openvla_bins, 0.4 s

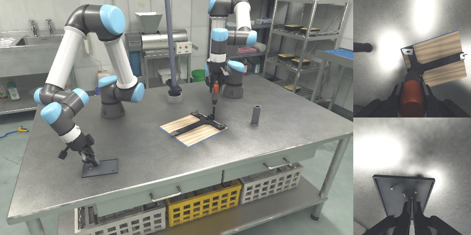R -353 188 1059, 39 75 53, -27 -46 85, 3. L 204 -151 1295, 0 88 47, -94 17 -31, 35. Camera 700, 0 -88 -48

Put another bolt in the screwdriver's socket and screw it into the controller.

128 128 128 128 128 128 0 128 125 126 128 128 128 1
